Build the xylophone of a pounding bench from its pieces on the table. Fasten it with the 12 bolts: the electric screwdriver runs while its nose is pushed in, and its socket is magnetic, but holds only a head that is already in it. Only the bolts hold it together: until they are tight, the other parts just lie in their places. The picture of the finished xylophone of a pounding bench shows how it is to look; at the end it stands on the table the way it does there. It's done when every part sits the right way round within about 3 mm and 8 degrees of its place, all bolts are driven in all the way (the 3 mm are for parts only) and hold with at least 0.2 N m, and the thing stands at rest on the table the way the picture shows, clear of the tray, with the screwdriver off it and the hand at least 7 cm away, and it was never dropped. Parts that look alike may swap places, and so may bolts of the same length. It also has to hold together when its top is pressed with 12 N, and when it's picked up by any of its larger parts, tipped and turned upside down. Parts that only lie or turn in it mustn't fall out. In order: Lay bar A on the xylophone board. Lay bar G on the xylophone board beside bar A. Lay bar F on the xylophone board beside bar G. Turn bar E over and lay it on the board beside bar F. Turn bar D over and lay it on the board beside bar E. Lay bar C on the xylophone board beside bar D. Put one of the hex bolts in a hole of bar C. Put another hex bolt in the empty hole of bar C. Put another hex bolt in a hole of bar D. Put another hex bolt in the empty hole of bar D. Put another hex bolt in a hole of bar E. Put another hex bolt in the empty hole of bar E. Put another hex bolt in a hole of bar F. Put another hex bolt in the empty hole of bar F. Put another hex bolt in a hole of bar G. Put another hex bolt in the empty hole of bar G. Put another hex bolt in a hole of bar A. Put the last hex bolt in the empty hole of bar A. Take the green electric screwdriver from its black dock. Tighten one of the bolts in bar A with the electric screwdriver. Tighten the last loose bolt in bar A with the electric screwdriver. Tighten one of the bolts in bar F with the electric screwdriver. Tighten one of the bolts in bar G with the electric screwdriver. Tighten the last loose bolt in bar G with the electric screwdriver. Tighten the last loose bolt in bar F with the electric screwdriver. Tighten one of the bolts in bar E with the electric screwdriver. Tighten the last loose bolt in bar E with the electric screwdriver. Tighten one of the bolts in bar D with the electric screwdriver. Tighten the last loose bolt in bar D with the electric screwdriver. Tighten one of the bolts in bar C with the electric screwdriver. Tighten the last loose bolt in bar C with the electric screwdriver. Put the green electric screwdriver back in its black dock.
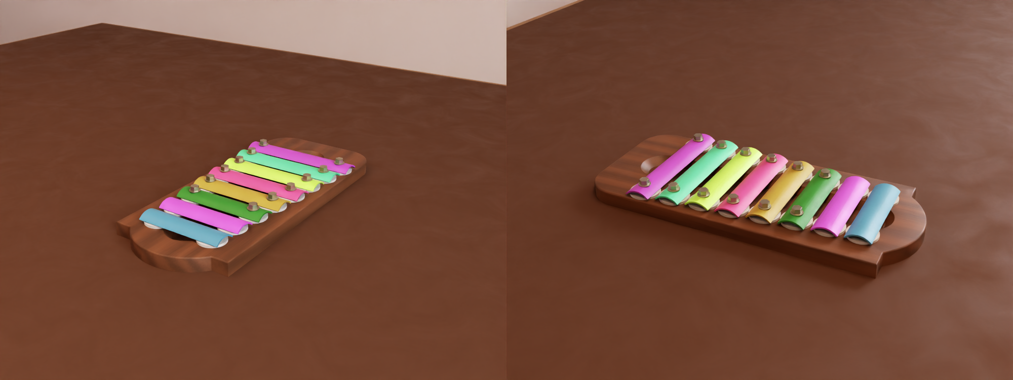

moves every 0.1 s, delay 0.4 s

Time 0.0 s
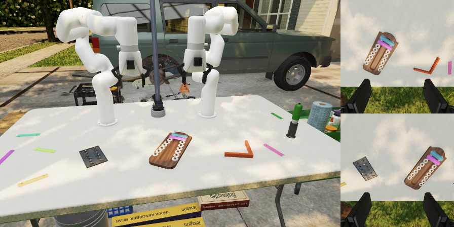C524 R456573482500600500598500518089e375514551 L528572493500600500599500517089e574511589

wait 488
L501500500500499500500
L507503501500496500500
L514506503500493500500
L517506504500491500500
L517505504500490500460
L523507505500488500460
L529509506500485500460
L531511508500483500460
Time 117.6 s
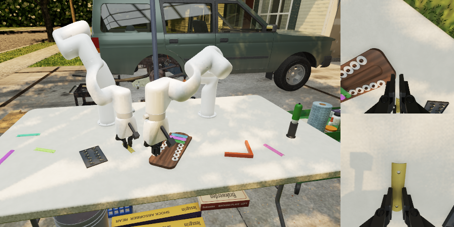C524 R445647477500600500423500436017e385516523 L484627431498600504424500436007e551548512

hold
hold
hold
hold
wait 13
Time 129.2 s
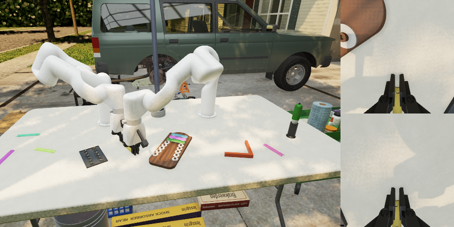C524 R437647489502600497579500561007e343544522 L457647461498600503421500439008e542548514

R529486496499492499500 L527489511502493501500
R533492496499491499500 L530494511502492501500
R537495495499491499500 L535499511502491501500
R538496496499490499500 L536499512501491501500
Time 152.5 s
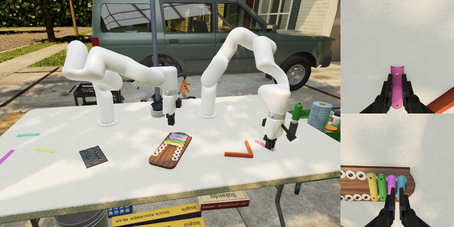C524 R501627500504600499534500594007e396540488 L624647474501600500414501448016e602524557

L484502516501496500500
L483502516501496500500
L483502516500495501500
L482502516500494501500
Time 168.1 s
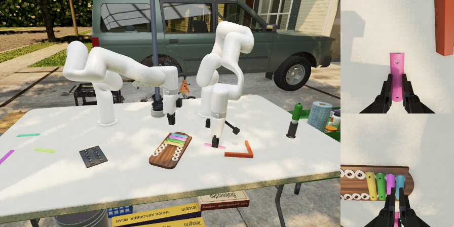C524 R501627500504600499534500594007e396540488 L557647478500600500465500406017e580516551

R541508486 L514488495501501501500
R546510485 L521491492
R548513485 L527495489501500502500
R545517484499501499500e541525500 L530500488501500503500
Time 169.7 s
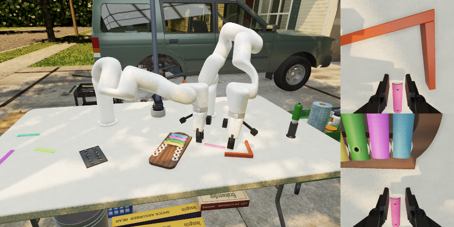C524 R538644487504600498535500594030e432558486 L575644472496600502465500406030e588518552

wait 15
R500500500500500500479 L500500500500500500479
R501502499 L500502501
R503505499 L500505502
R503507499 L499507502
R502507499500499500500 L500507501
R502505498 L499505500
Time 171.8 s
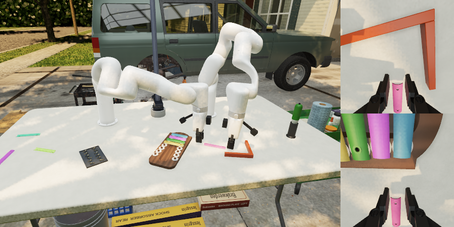C524 R538644487504600498535500594026e432558486 L575644472496600502465500406025e588518552

R503503498 L497503501
R504501498 L495501501
R504500498 L495501502
R504499499 L495500501
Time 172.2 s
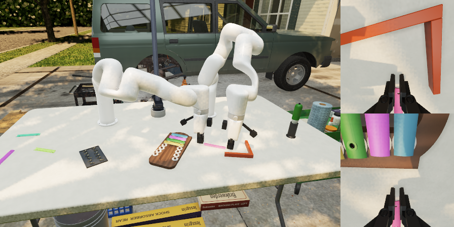C524 R539647486504600498534500594008e433559486 L575647472496600502465500406008e589519551

R506497498 L494501502
R506497498500500499497 L493501502
hold
hold
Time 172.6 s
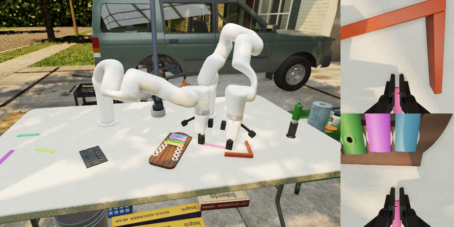C524 R540647485504600498534500594008e434560487 L574648473496600502465500406008e588519550

hold
R505497499500500498506
hold
R500500500500500500500 L500500500500500500500
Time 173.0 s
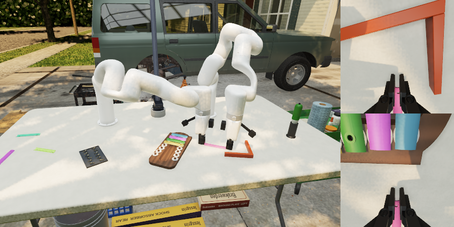C524 R541647485503600499534500594008e435561487 L574648472497600501466500406008e588519550

hold
hold
hold
hold
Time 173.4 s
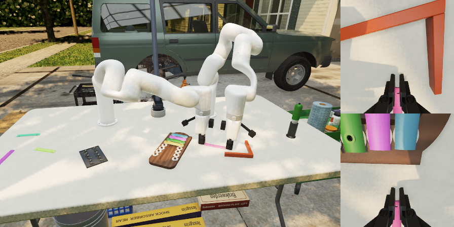C524 R541647485503600499534500594008e435561487 L574648472498600501466500406008e588519550

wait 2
R498500501500500499500 L500500500501500501500
R498500502499500498500 L499500500501500502500
R501499501 L497500501
R504499500 L496500501
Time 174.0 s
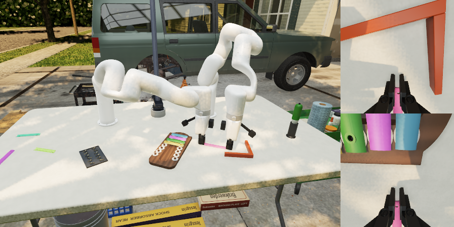C524 R541648485503600499534500594008e435561487 L574648473497600501466500406008e588519550

R504498497 L495501502
R505498497 L493501502
hold
R505497498
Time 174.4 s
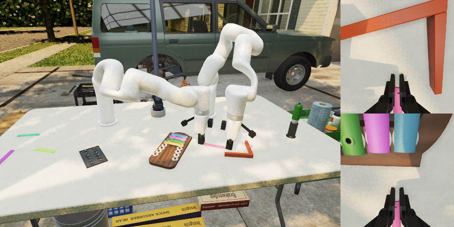C524 R540648486504600498534500594008e434560487 L574648473496600502466500406008e588519550

hold
hold
hold
hold
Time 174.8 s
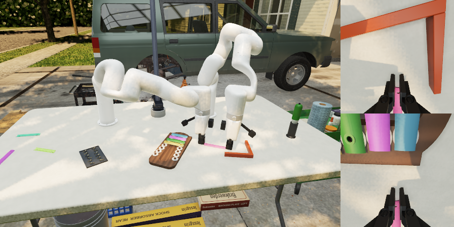C524 R540647485503600499534500594008e435560487 L574647472497600501466500406008e588519550

hold
R505495498 L493499503
R505492498 L493496504
R504485498 L492489503
R501478498 L490482502
R494476496 L482481500
R487480495 L473487499
R479487493 L465492498501502501500
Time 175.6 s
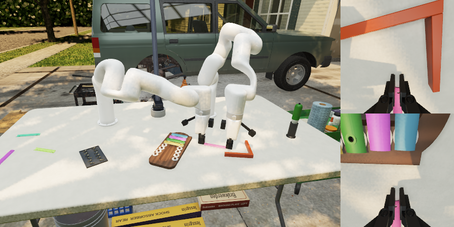C524 R540647485503600499534500594008e435560487 L574646472497600501467500406008e587518551

R475493494500501498500e472490493 L461498499
R472496495 L458500499
R471495494 L456500498501502502500e501504490
R471495494 L457501498
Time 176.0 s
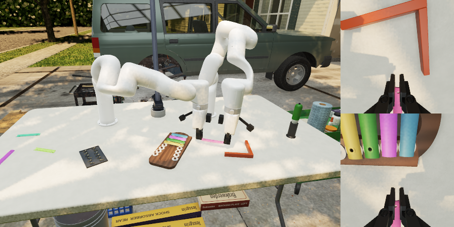C524 R536639484503600498534501594008e430554487 L569638472497600501466500406008e581515555

R469495495 L455501498
R470496494 L456501498501502501500
R470496493500501498500e468493501 L457501497
R470497492 L457499496500502502500
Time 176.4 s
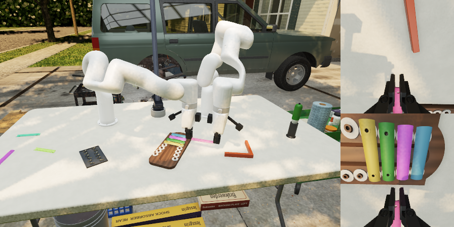C524 R522638483503600499535500594008e417550484 L555637470497600501466500406008e579515552

R470496492 L456497495
R473497493 L458499495e497509482
R474499494 L460502496
R479501496499500498500 L465506499
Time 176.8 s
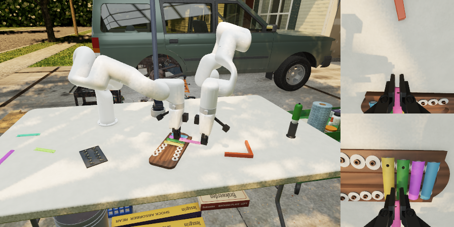C524 R506638481503600499536500593008e403545485 L539638468497600502465501406008e578518546

R486503497 L471508500500502502500
R494505497e491504499 L479509501
R500506497 L486508503
R503503498 L490505504
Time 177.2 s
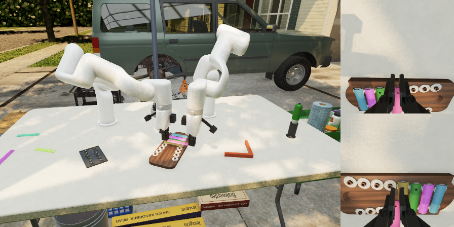C524 R491638479503600499537500593008e389542488 L524637465497600502464501407008e576521539

R506499499
hold
L492500503
hold
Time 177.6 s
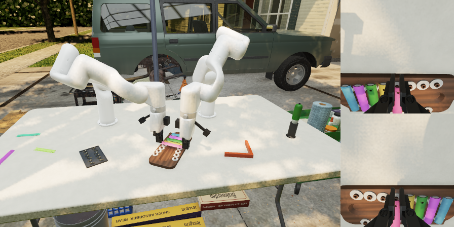C524 R485641478503600499537500593008e385543488 L518641464497600502463501407008e574524534

hold
hold
hold
hold
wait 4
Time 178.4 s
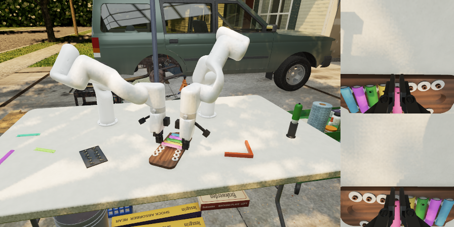C524 R486642478503600499537500593008e385543488 L518642464497600502463500407008e574524534

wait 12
R505498499 L491500503
R504499499 L491502504
R504500499 L491503505
R505501499 L492503505501500501500
R506501499 L493503505
R506500498
R505499498 L494501503
R503500498 L495501501
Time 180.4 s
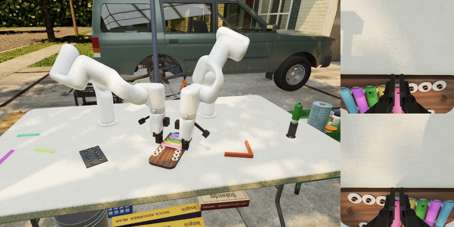C524 R485642479503600499537500593008e385543488 L518643465497600502464500407008e574524534

R501501499 L497501500
R499502500 L499501499
R497500501 L502500498
R494499502 L505498498
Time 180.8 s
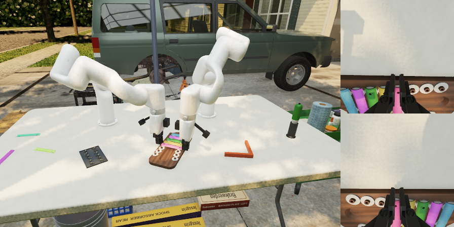C524 R485643479503600499537500593008e385543488 L518643465497600502464501407008e574524533

R495498502 L506497498
L502498499
hold
R500500500
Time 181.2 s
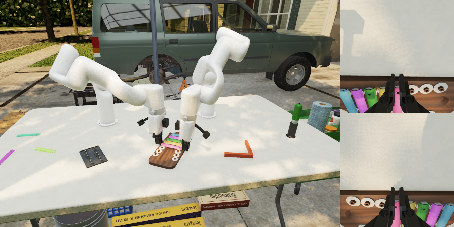C524 R484643479505600498536500593008e384543488 L519643464496600503463501407008e574525533

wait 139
R500496500
R499491500
R495486497500503500500
R489484492501507500500
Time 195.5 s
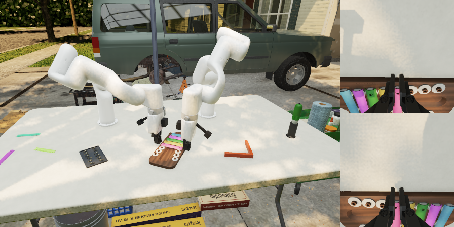C524 R483643479505600498536500593008e382543489 L520643464496600502463501407008e575524534

R483486486501512500526
R476490480501516501500
R473493477501517500500
R472495477501518500500
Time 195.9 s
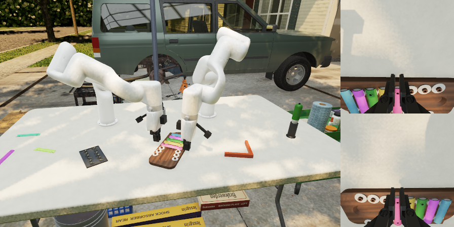C524 R482638478505600498540500592008e381541491 L520643464496600502463501407008e575524534

R473497480501517500500
R472499480501517500500e484499511
R472499480501518501500
R473499481501518501500
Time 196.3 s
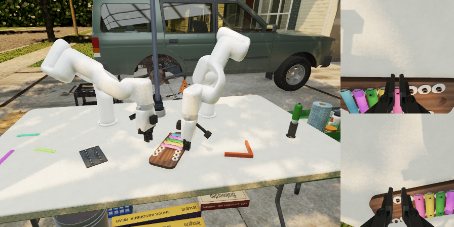C524 R471634470504600498561499579020e372538496 L520643464496600502463501407008e575524534

R474499481500518500500
R471499481501519500500
R473498484501517500500
R471498483500518500500
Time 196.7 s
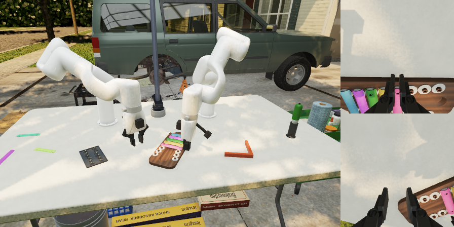C524 R459633461504600498580498560034e365537502 L520643464496600502463501407008e575524534

R471498484500518500500
R473498487501517500500
R472499489501518500500e491499511
R471501491501518500500
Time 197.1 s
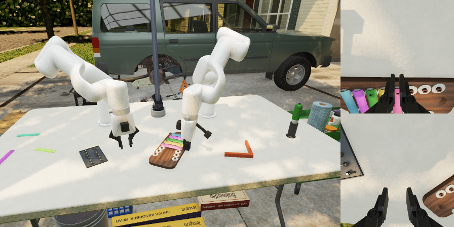C524 R446633453503600498593497536034e361535507 L520643464496600502463501407008e575524534

R470502492501518501500
R471501493500518501500
R470500495500518500500
R469500496501518500500
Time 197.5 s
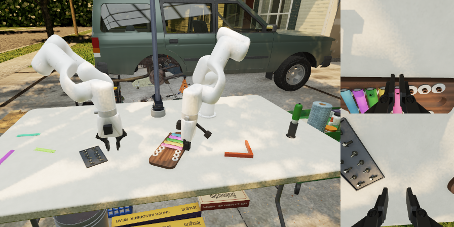C524 R434632448503600499600497509034e357534513 L520643464496600502463501407008e575524534

R469500497501518500500
R469501498500518500500
R469502499500518500500
R472501500501518500500
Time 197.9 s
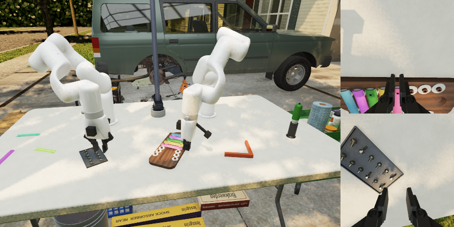C524 R420633445502600499598497481034e354533520 L520643464496600502463501407008e575524534

R471500501501518501500
R471500501500517501500
R470500503500517500500
R468500504501518500500
